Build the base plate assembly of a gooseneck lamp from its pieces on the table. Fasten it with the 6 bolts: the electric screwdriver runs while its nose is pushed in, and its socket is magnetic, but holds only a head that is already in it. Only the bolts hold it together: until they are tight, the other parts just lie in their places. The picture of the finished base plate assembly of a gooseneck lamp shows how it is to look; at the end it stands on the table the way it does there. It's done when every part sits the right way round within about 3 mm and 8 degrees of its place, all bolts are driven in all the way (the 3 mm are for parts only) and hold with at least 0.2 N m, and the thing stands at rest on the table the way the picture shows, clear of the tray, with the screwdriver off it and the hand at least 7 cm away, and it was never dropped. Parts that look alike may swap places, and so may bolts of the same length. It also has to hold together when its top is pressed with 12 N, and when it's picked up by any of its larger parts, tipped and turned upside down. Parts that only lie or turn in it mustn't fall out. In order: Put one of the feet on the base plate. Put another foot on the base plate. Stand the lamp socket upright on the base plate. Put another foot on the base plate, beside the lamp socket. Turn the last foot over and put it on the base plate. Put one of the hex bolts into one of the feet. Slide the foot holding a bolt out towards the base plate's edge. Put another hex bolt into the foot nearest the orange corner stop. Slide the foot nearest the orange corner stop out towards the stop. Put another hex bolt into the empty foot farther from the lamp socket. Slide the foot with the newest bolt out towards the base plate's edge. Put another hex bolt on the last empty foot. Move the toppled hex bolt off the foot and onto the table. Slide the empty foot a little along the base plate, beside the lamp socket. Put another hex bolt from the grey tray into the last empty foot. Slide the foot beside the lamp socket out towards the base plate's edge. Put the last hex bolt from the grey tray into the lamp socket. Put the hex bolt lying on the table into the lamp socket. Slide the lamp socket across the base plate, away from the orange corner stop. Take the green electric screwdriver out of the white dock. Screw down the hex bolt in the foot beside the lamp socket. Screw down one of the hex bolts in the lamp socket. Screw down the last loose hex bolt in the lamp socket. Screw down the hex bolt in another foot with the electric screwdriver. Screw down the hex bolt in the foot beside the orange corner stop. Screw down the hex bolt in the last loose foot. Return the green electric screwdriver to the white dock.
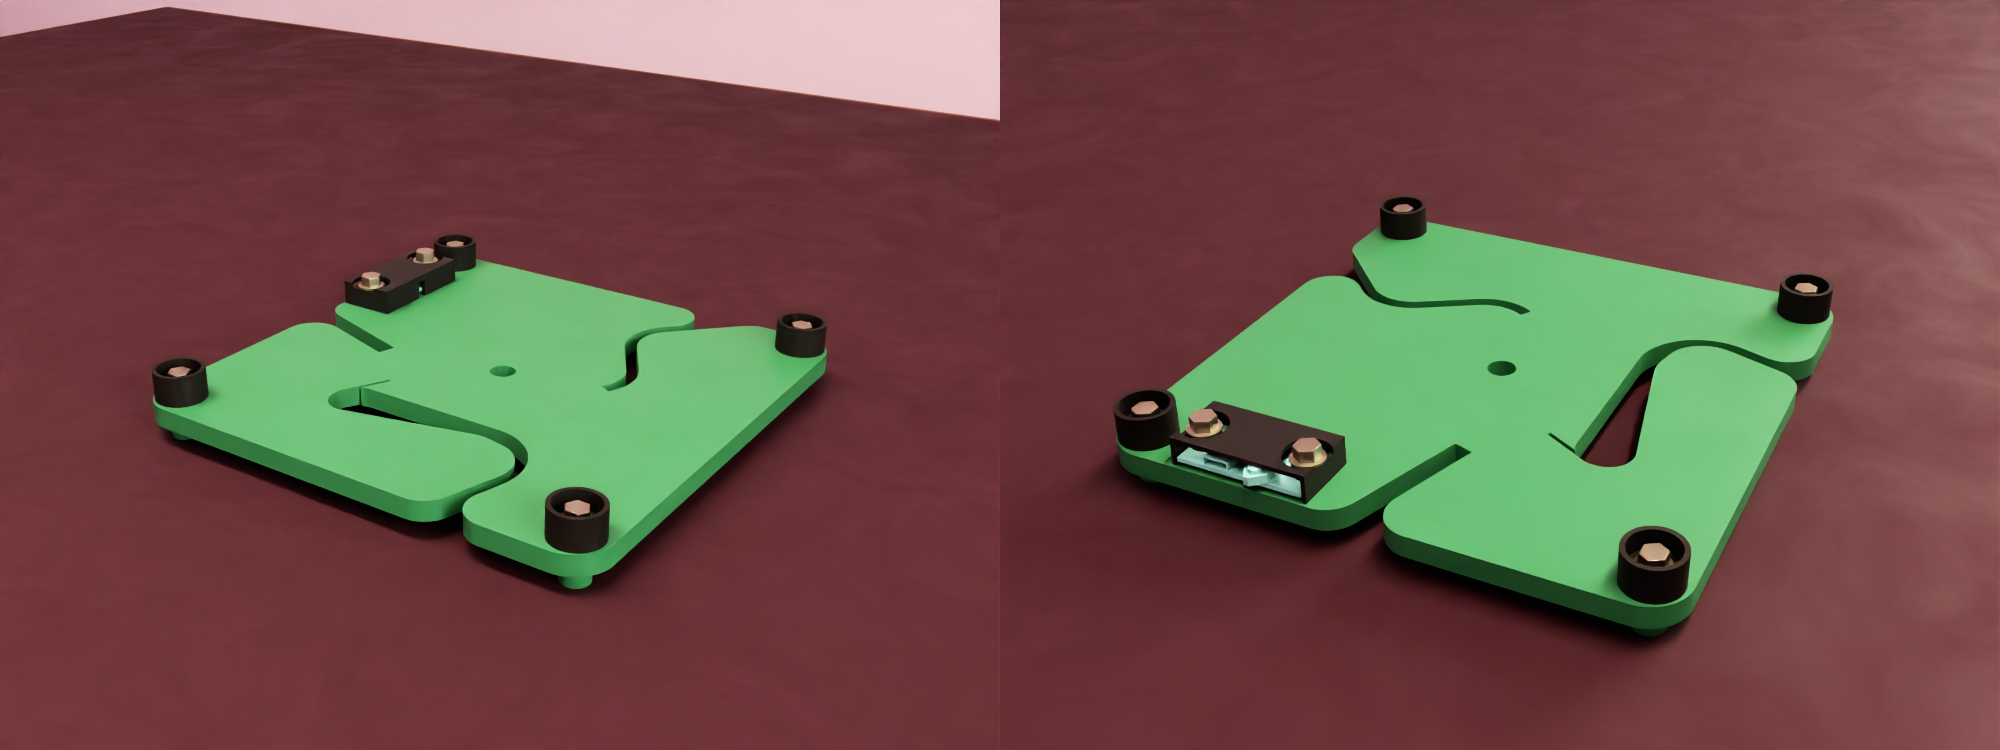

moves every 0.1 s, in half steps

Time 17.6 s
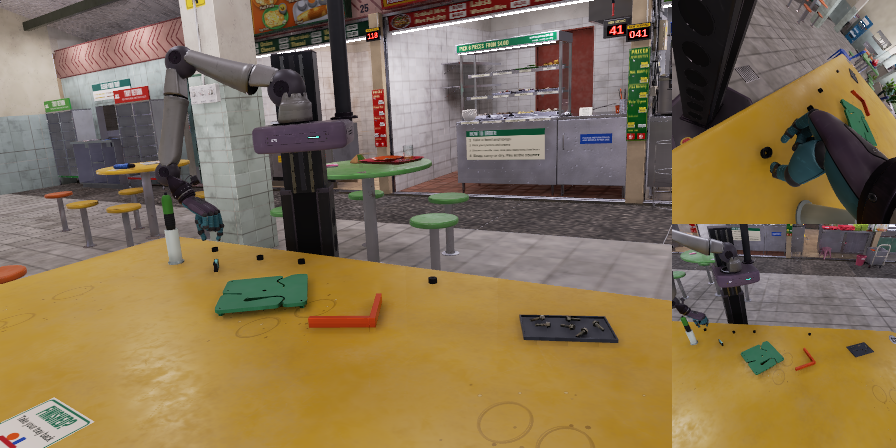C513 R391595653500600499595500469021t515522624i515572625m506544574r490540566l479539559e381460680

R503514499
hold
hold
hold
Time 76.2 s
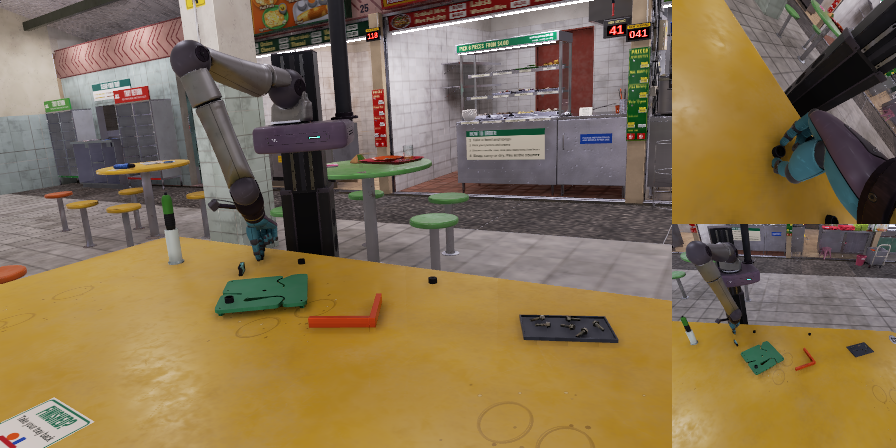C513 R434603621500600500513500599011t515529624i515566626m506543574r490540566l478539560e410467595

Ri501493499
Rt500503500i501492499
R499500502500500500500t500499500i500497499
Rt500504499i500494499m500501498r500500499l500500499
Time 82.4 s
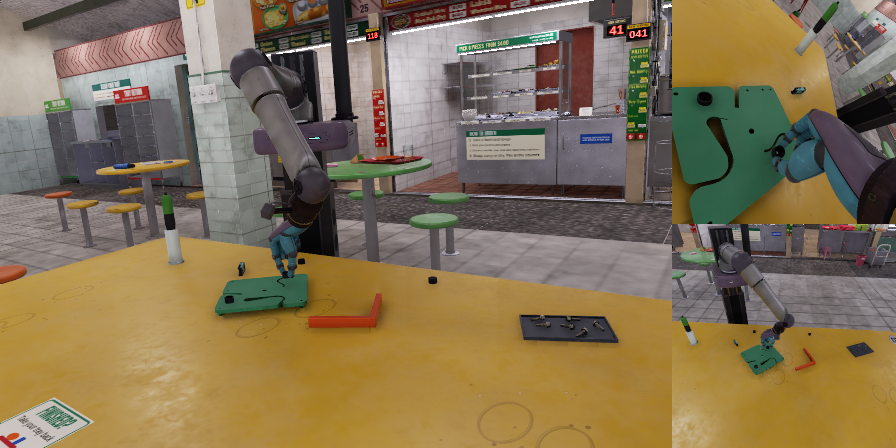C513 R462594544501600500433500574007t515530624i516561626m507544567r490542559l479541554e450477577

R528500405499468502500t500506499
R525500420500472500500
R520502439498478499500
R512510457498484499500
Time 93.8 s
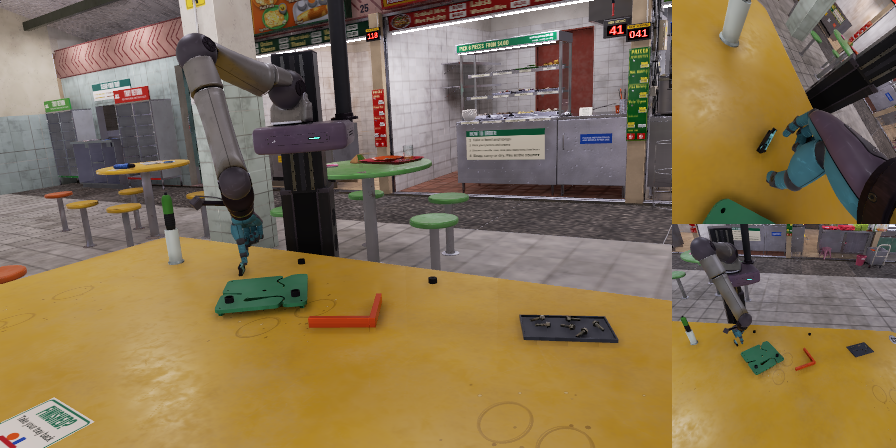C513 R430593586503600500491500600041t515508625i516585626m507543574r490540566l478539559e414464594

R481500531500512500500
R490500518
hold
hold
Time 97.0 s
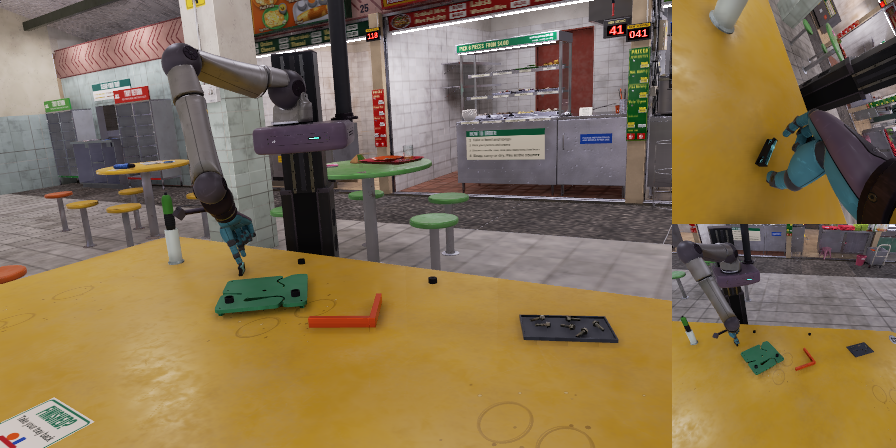C513 R426595590526597501497500600041t515508625i516585626m507543574r490540566l478539559e402468602

R486514503500502450500
R486516503501500448500
R489518502501500448500e444584558
R489518502500500450500
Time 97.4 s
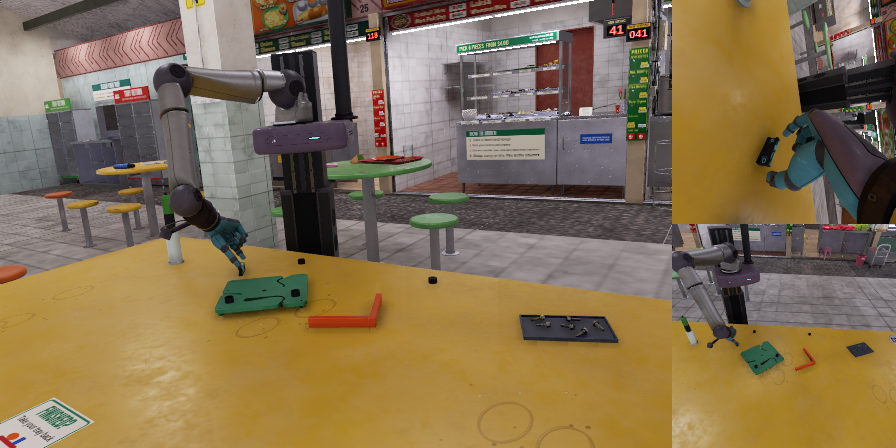C513 R425597590552585502497500600041t515508625i516585626m507543574r490540566l478539559e392478610

R491518503500502450500e461594551
R491518503501502452500e470596547
R492516502500502457500
R493512500499500466500
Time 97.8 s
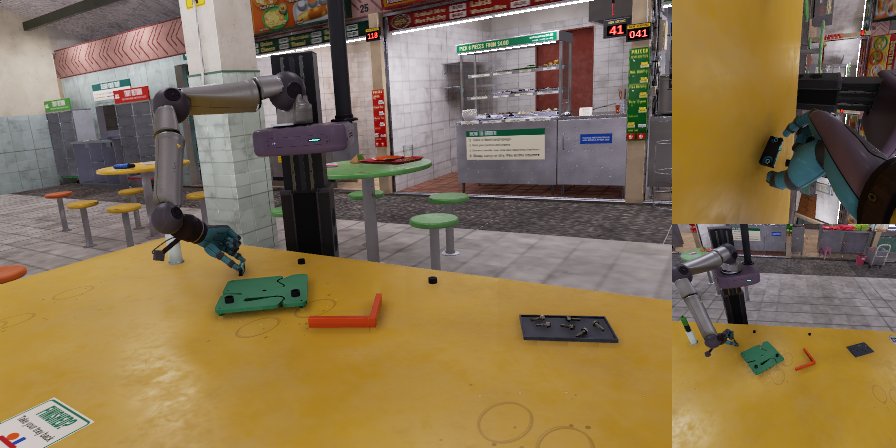C513 R424599590572569502498500600041t515508625i516585626m507543574r490540566l478539559e387493618

R497510501499500473500
R500506500500500483500
hold
hold
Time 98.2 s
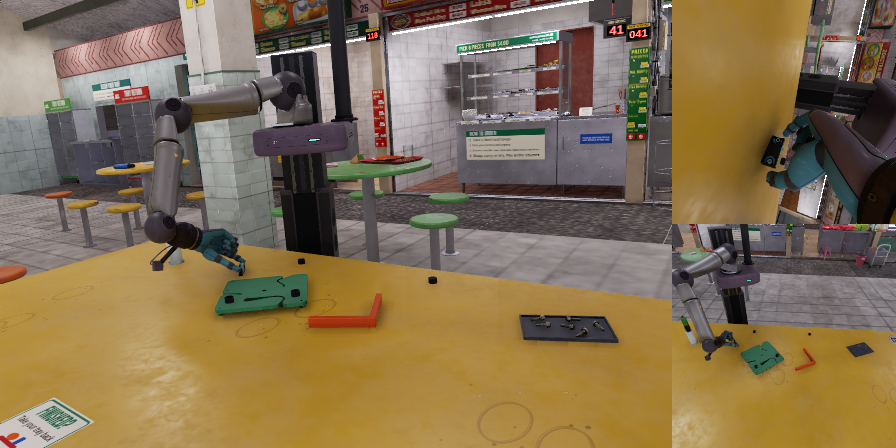C513 R424600590579562502498500600041t515508625i516585626m507543574r490540566l478539559e387500620

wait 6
R499502502
R499506502
R499510502
R502514501
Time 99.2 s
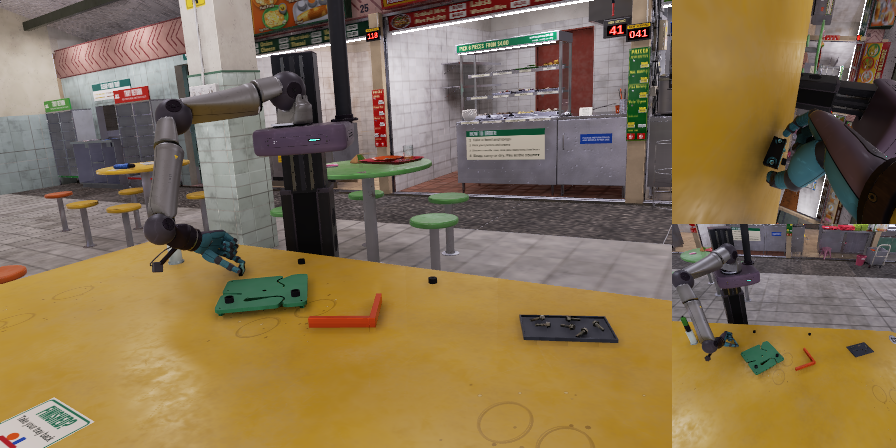C513 R424601590579562502498500600041t515508625i516585626m507543574r490540566l478539559e387501620

R503512502
R503508502
hold
hold
Rt500505500i499498500
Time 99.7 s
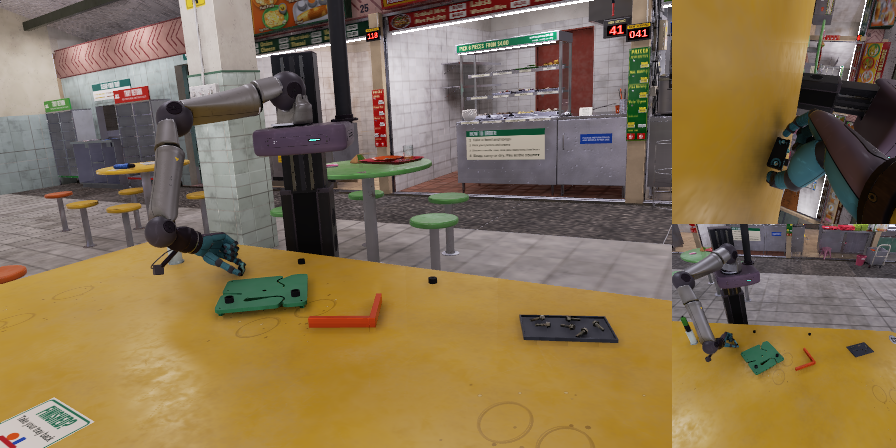C513 R424603590579562502498500600041t515509625i516585626m507543574r490540566l478539559e387502619

hold
hold
Rt500503500i500498500
Rt500503500
Rt500503500i500498500
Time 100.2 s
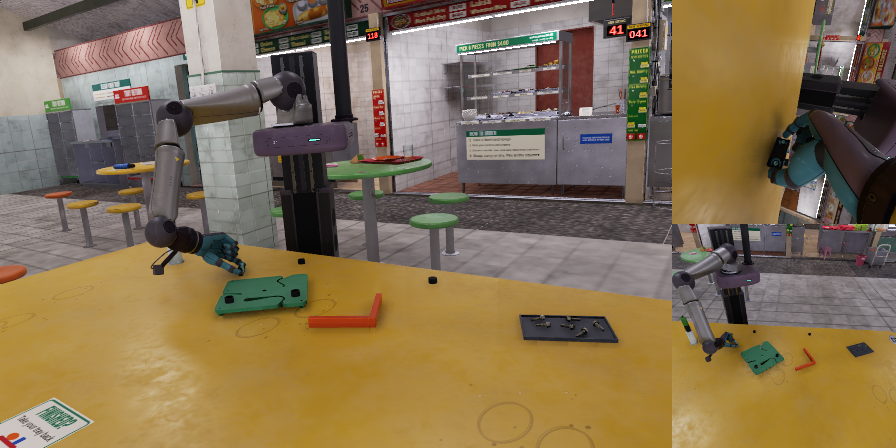C513 R424603590579562502498500600033t515514625i515582626m507543574r490540566l478539559e387502619

Rt500503500i500498500
Rt500504500i500496500
Rt500504500i500495500
Rt500499500i500499500
Rt501503499i501495499m500500499r500500499
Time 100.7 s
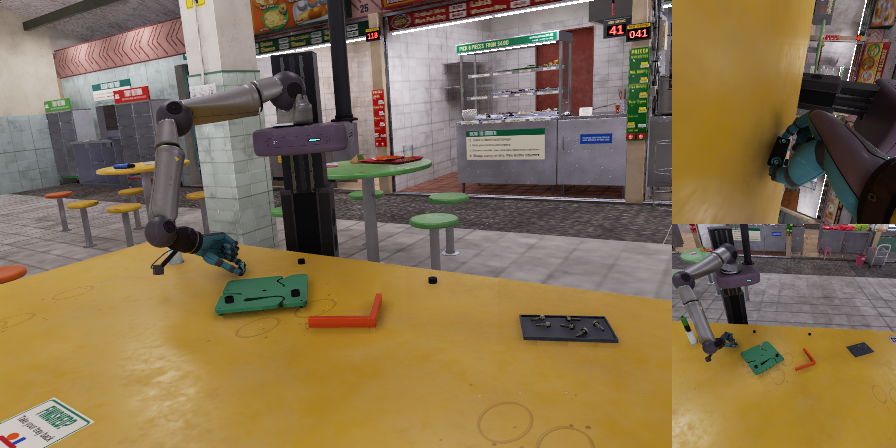C513 R424603590579562502498500600030t515517625i515580626m507543574r490540566l478539559e387502619

Rt501508498i501491498m500500497r500500497l501501498
Rt501511498i501490498
Rt500512499m500500497r500500497l501501497
Rm500500497r500500497
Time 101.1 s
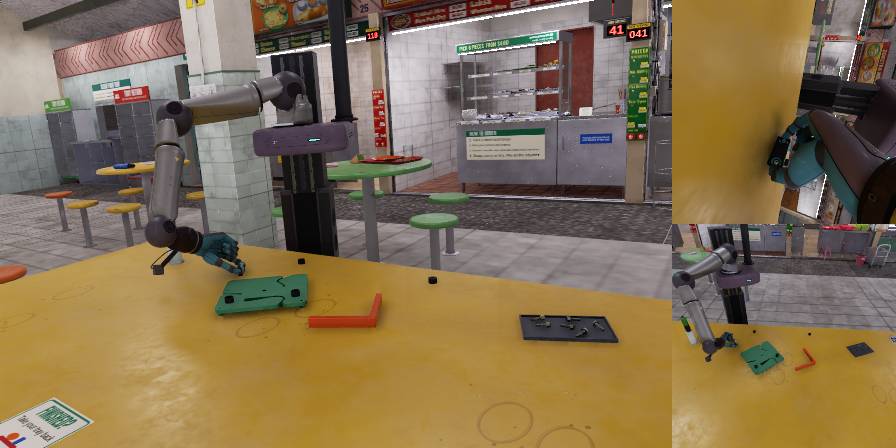C513 R424603590579562502498500600028t515518624i515578625m507543571r490540563l479540557e387502619

Ri501490499m500500497r500500497l500500498
Rt501510498m500500497r500500497l500500498
Rm500500497r500500497l500500498
Rm500500497l500501498
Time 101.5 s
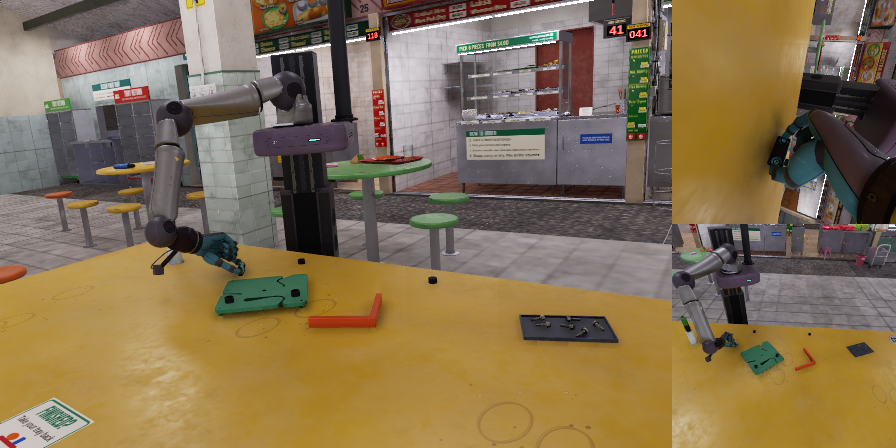C513 R424603590579562502498500600028t515518624i515579625m507543567r490540559l479540554e387502619

R502498501m500500497r500501497l500501498
R502494501t500510499m500500497l500501498
R502488501m500501498
R502484501r499501499l500501499
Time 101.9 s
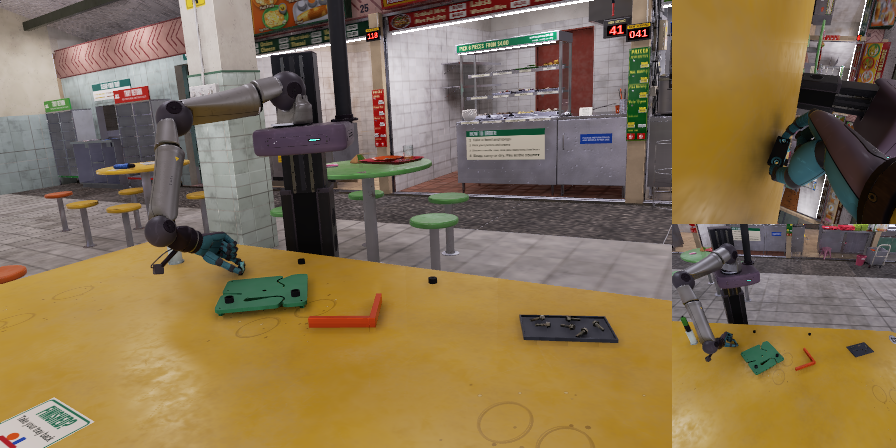C513 R424602590579562502498500600028t515518624i515578625m507544564r490541557l479541551e387501619

R502482501m500501499
R502482501m500501499r500502499
hold
hold
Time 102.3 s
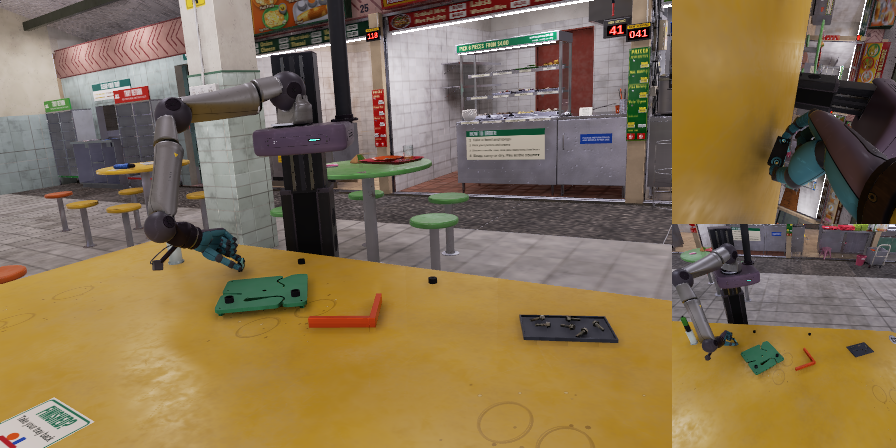C513 R424600590579562502498500600029t515518624i515578625m507545563r490543556l478542551e386499620

hold
R502498501t501510498
hold
hold
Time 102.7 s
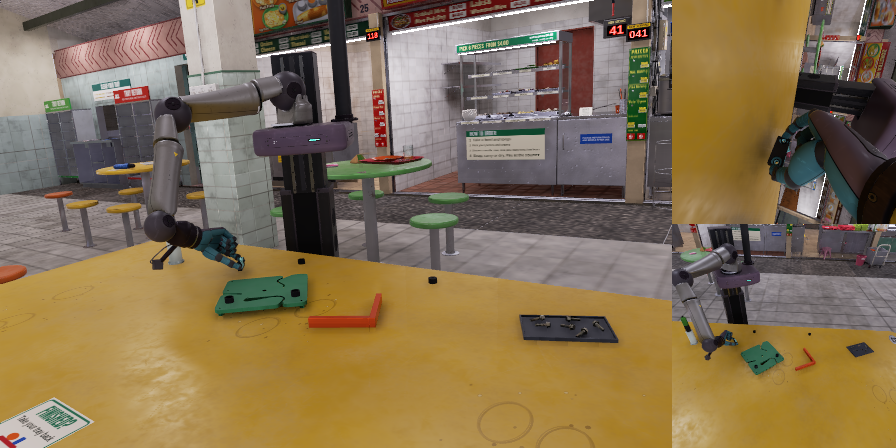C513 R424599590579562502498500600029t515518624i515578625m507545563r490543556l478542551e386499620

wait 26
Rt501510499
hold
hold
hold
hold
hold
hold
R502498501
R502486501
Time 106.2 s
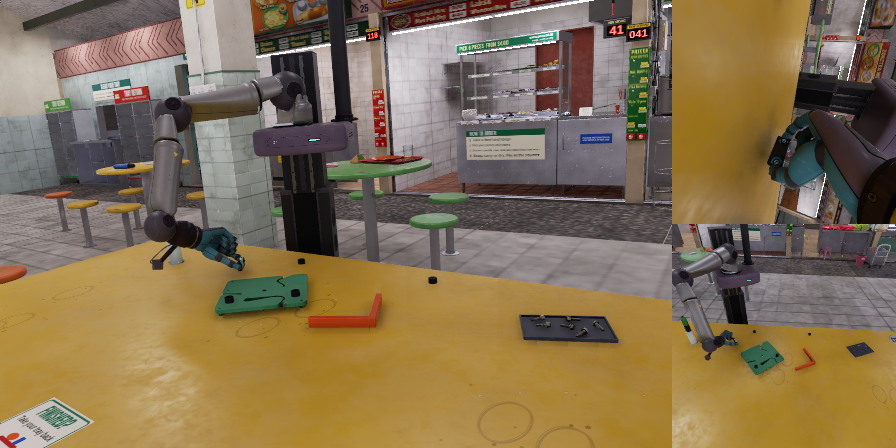C513 R424599590579562502498500600029t515518624i515578625m507545563r490543556l478542551e386499620

R500472500500498500500
R502466497502492504500
R506470494504484508500
R508480488505474513500
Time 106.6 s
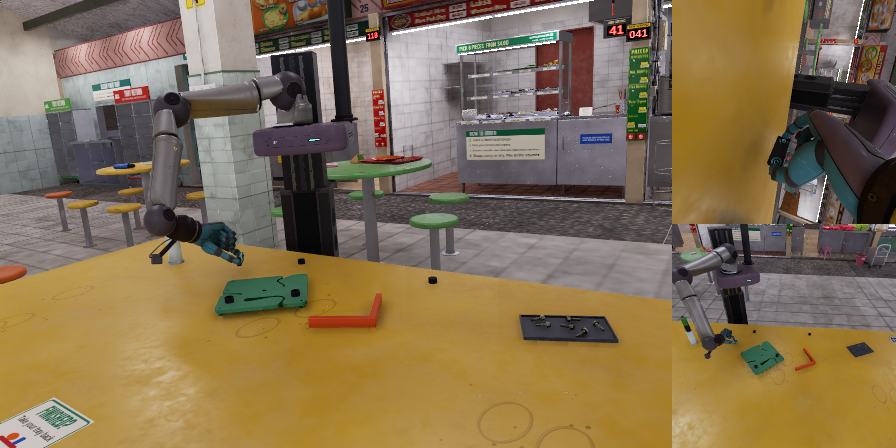C513 R424595590578563505495499600029t515518624i515578625m507545563r490543556l478542551e387496619

R510488482506468516500
R509494480505462521500
R512496479504460522500
R511496481504458522500
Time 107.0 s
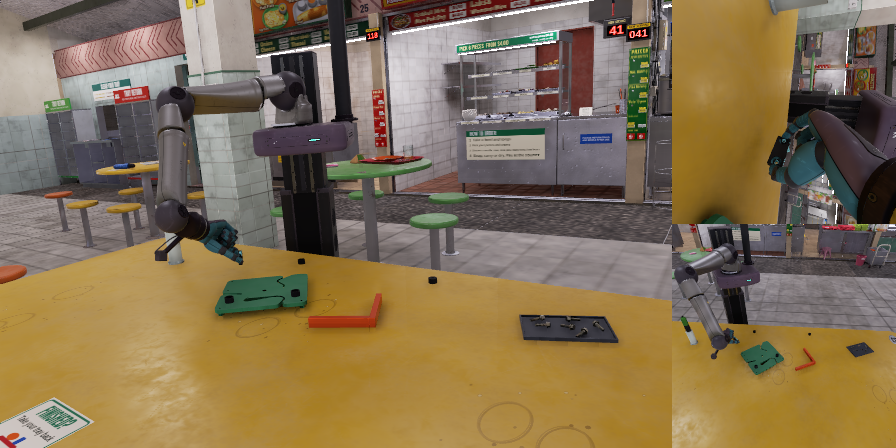C513 R425594587568570521476495597029t515518624i515578625m507545563r490543556l478542551e393493609

R512498482502458523500
R512498482502456523500
R513498480499456523500
R513496480499456523500
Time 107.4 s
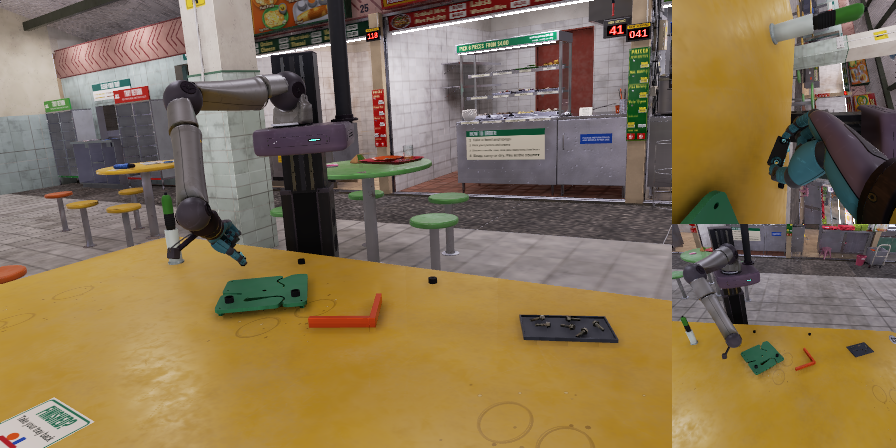C513 R426594585552577536454489588029t515518624i515578625m507545563r490543556l478542551e401490600

R515496481497456522500
R514496483497456522500
R514496483494456523500
R516496484493456522500
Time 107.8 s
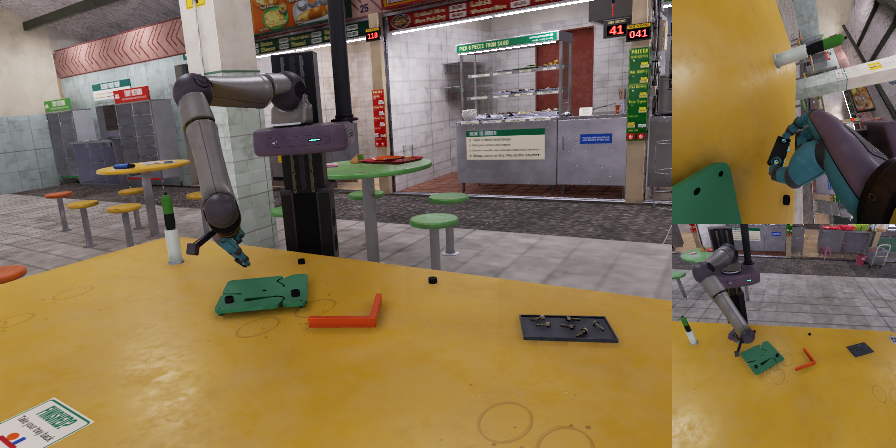C513 R427594582535582545438485577029t515518624i515578625m507545563r490543556l478542551e410487592

R516496484493454522500
R516498484491454520500
R515500486489454519500
R513500487488454518500
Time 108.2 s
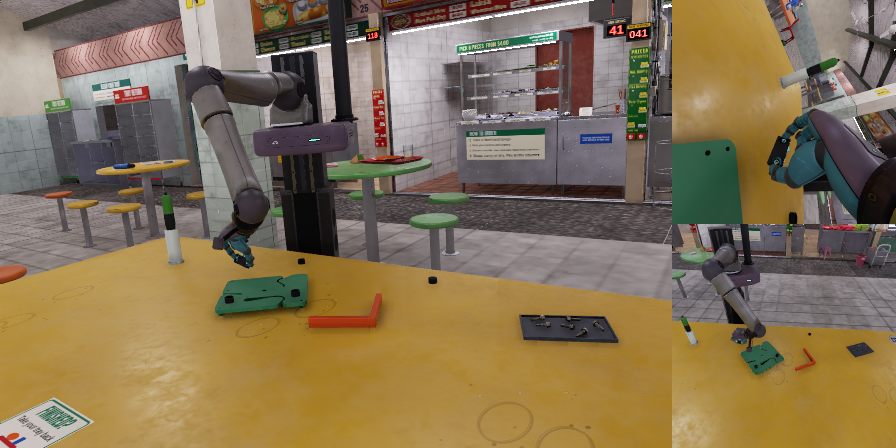C513 R429594579511588547421479558029t515518624i515578625m507545563r490543556l478542551e420483586

R513500487486454517500
R512498486484454516500
R511496488484454513500
R511496488482452512500
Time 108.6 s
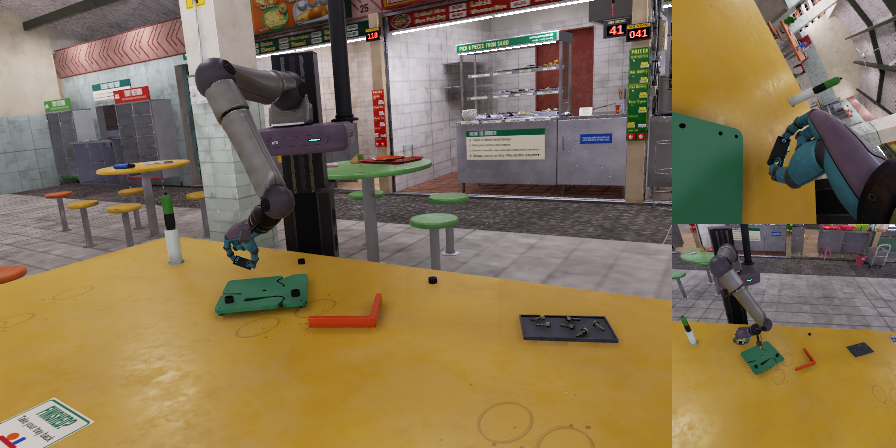C513 R430594577491591540411475538029t515518624i515578625m507545563r490543556l478542551e428480583

R511496488482452509500
R512498489482452509500t501511498
R511498488480452508500
R511498491479452505500
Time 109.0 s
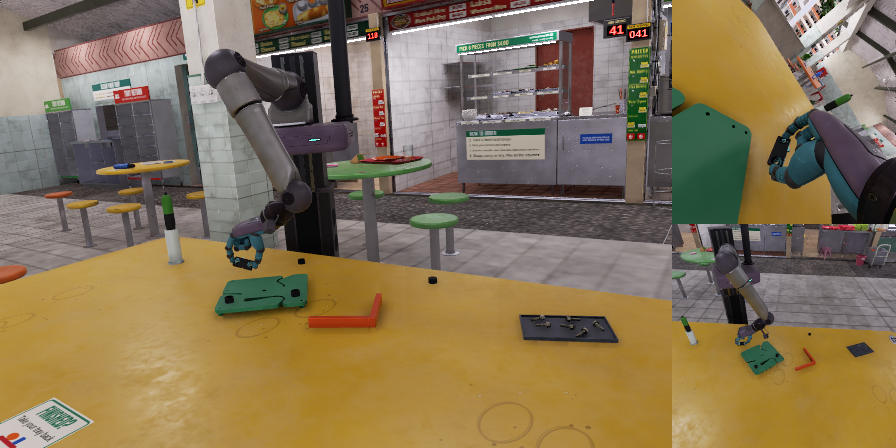C513 R432594574477594526405473516028t515518624i515578625m507545563r490543556l478542551e435475581

R510498490479452503500
R508498491480452501500
R507498490479452498500
R507498490481454497500
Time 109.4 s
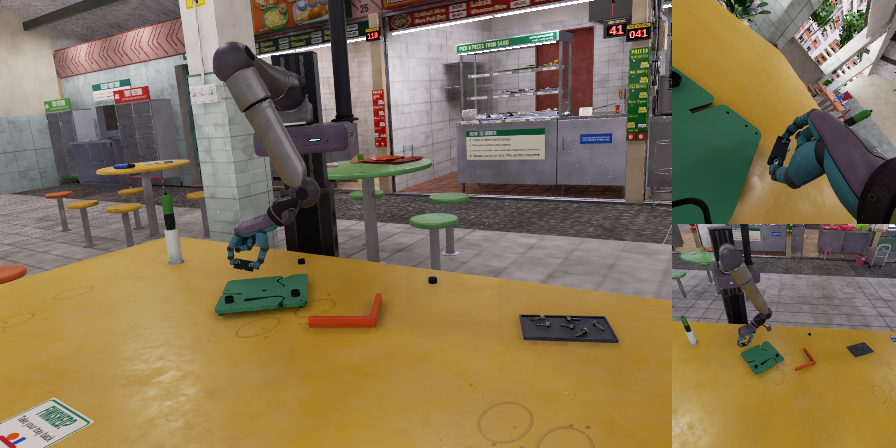C513 R433594572471595508404472493028t516519624i515578625m507545563r490543556l478542551e440472580

R508496488480454494500
R507498490480452494500
R505498489481452492500
R502498489482452490500
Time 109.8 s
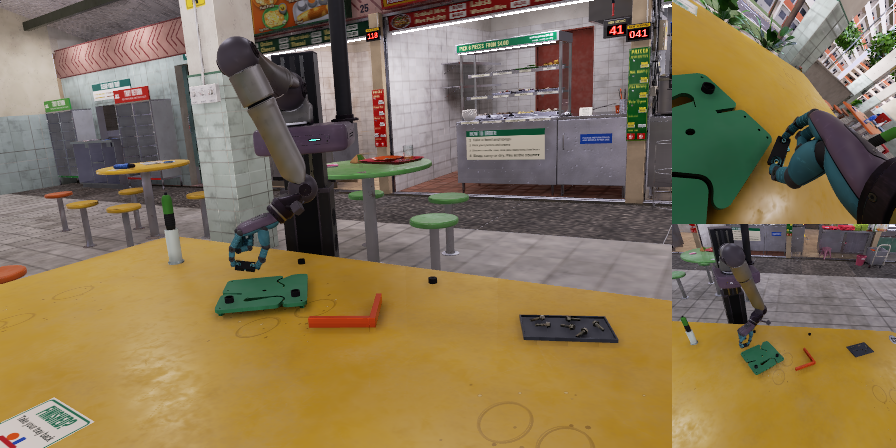C513 R434594569474596493407473474028t516519624i515578625m507545563r490543556l478542551e442470580

R502498489482452488500
R502500489483454486500
R502500489484454484500
R503500488488454482500
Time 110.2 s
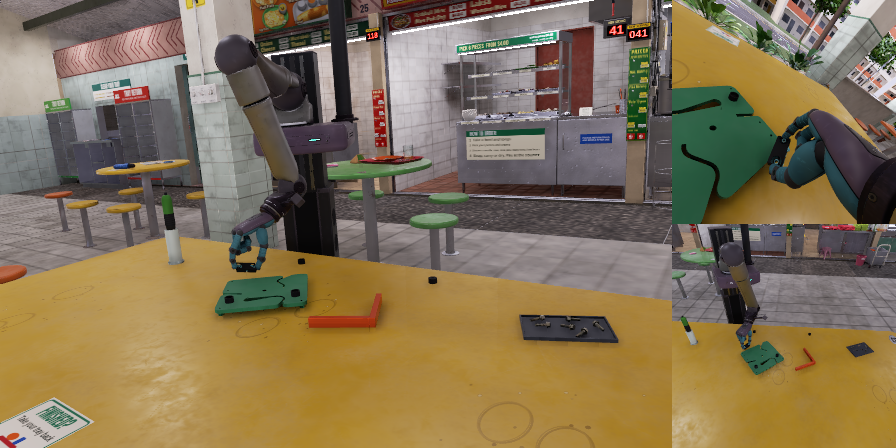C513 R435594566486596477417475450028t516519624i515578625m507545563r490543556l478542551e441468580

R505500489489454481500
R505500489489454481500
R503500488490454479500
R502498487491454477500
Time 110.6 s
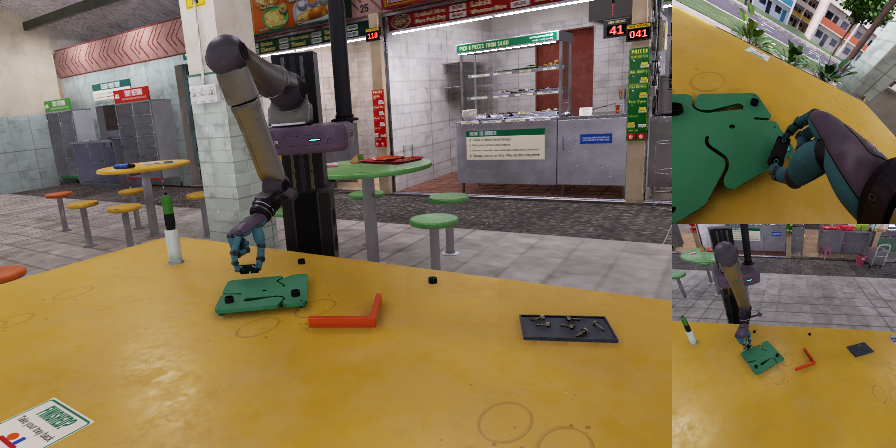C513 R436594563503595469429480432028t516519624i515578625m507545563r490543556l478542551e434468582

R503498485493454478500
R501498484494454477500
R501498484496456478500
R501498484498456477500
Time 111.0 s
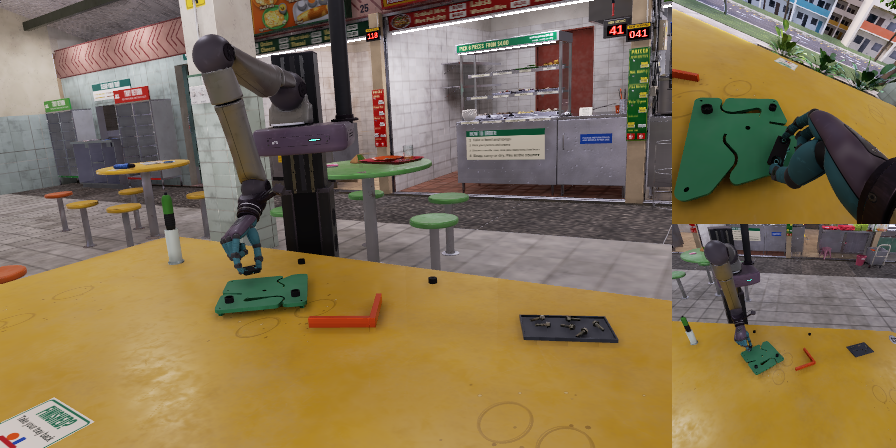C513 R437594560522593469446485417028t516519624i515578625m507545563r490543556l478542551e425466587

R501498484498456477500
R500500483501456477500
R501500481501456477500
R501500481503456478500
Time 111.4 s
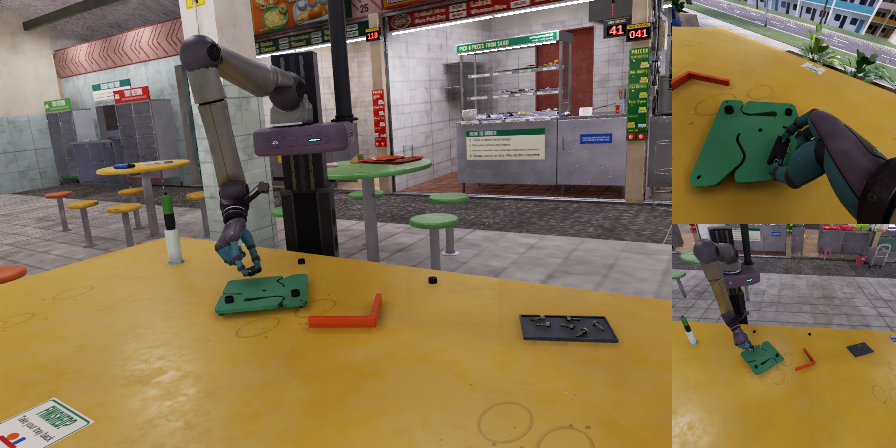C513 R439594557540589477466491406028t516519624i515578625m507545563r490543556l478542551e416465592

R501500481503456478500
R501500481505458479500
R501500481506460480500
R501500484508464481500
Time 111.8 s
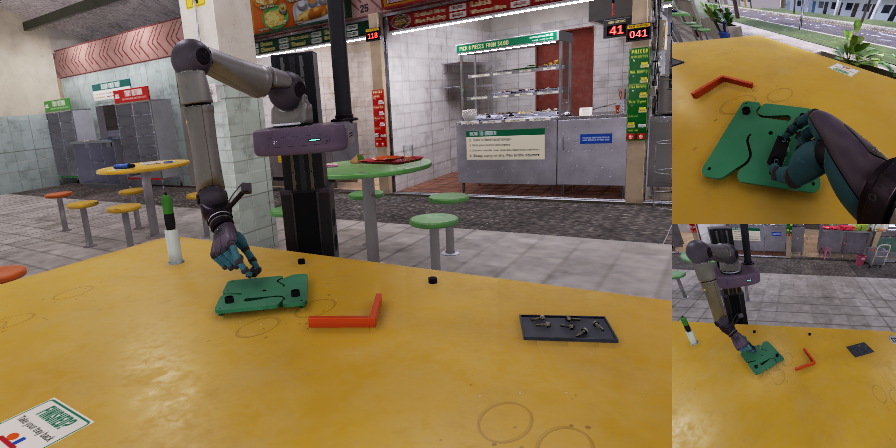C513 R440594554555583490489496401028t516519624i515578625m507545563r490543556l478542551e410467596

R500502486507470486500
R501508491507476490500
R502514497504484493500
R503514499
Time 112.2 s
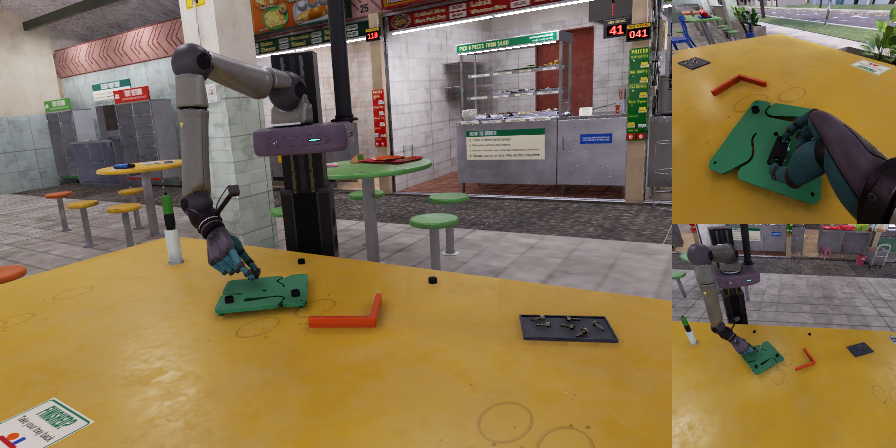C513 R440595553561579502503500400028t516519624i515578625m507545563r490543556l478542551e411470594

hold
Rt500510498
hold
hold
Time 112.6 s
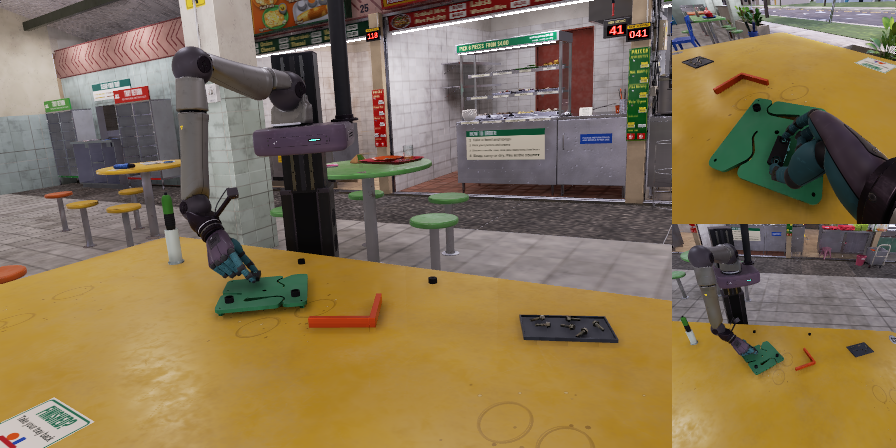C513 R440596553562579503504500400028t515519624i515578625m507545563r490543556l478542551e411471594

hold
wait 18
R501502503
R499510504
R501516506
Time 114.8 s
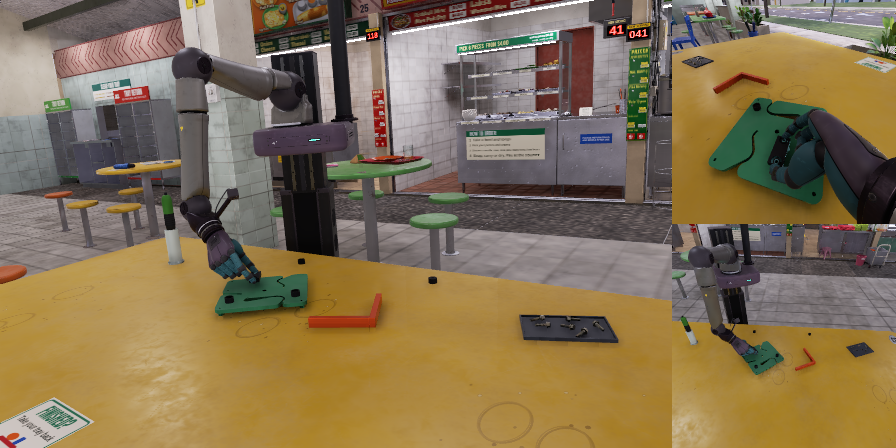C513 R440597553561579503504500400028t515519624i515578625m507545563r490543556l478542551e411472594

R501518506
R502514504t501510499
hold
hold
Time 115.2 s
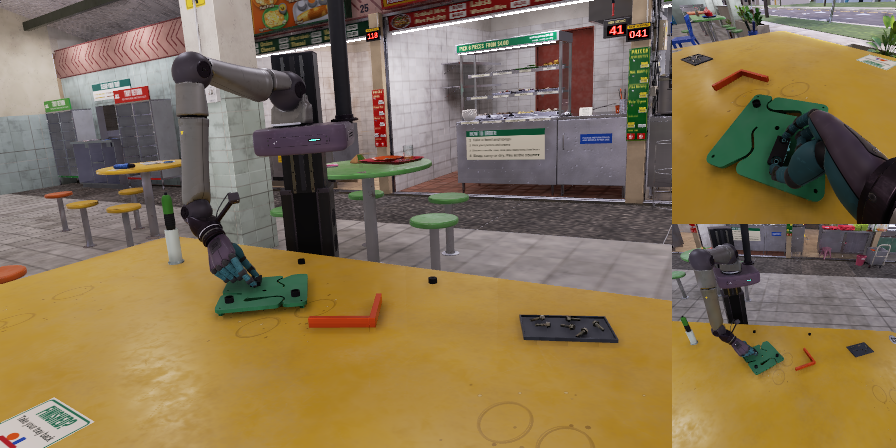C513 R440599553561579503504500400028t515519624i515578625m507545563r490543556l478542551e410474594

hold
Rt500506499i500494500
Rt500501500i500499500
Rt500498500i500502500
Rt500496500i500503500
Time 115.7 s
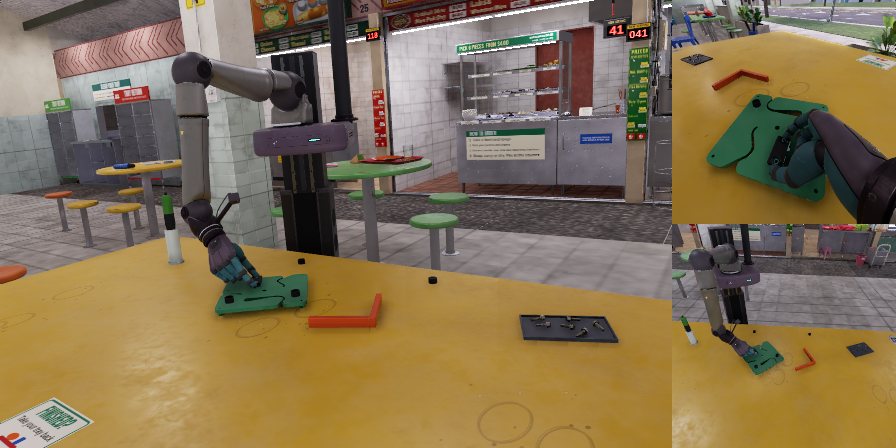C513 R440599553561579503504500400030t515518624i515580625m507545563r490543556l478542551e410474594

Rt500491500i500507500m500499502r500499501l500499501
Rt500491500m500499506r500499502l500500503
Rt500494500i500502500r500498506l500499504
Rm500500506r500499504l501497504
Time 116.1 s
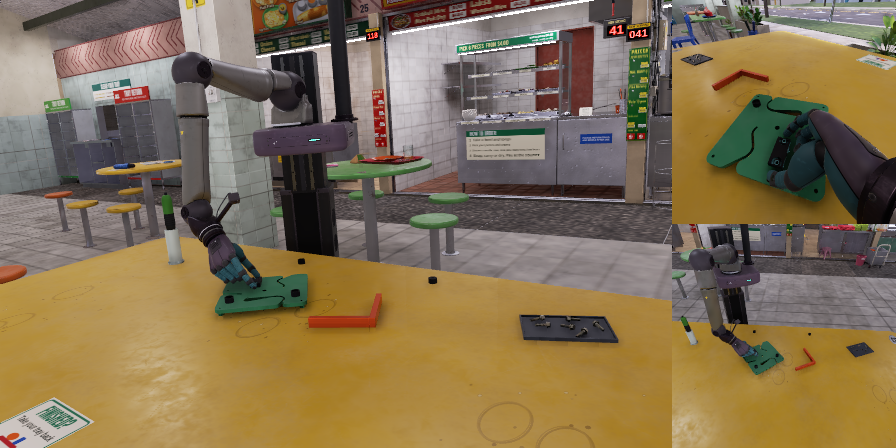C513 R440599554561579503504500400041t515509624i515586625m507544567r490542557l478542553e410474594

Ri500499500m500500506r500497504l501498505
Rr500498503
Rr500499503
Rm500500501l500500502
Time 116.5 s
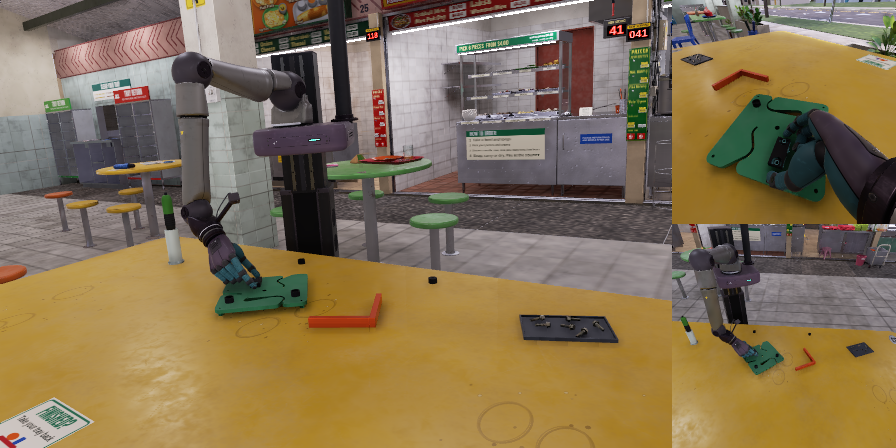C513 R440599553561579503504500400042t515508624i515585625m507544574r490539564l479539559e410474594

Rr500500502
Rr500501501
Rr500501501
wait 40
R501486503
R502472504500498500500t500504500i500497500
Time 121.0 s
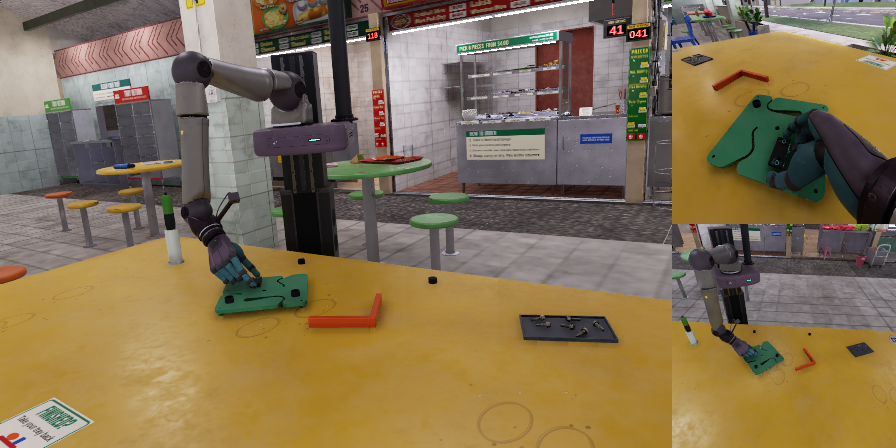C513 R440598554561579503504500400041t515508624i515585625m507544574r490540566l479539560e410474594

R507466512499492504500t500512500i500488500
R513470523499486509500t500512500i500488500
R523480537499480516500t500501500i500497500e514462500
R531490550498474521500t500508499i501491499m500500499r500500499l500500499
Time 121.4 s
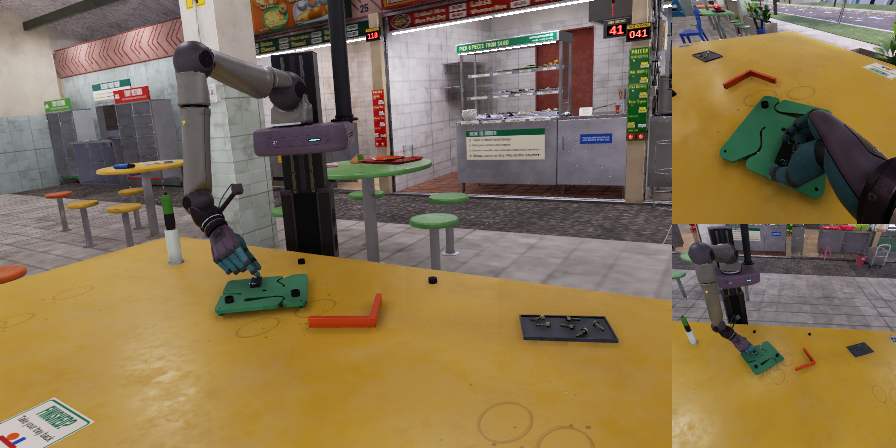C513 R442594557557582507512500401028t515517624i515575626m507544574r490540566l479539560e412468594

R536496561496468524500t501518496i502481495m500500497r500500497l500500497
R539500567495464525500t502529492i503472491l501500497
R538500572492464526500t499497501i499506501m500500502r500500502l500500501
R537500573492464526500t499487504m500500502r500500502l500500502
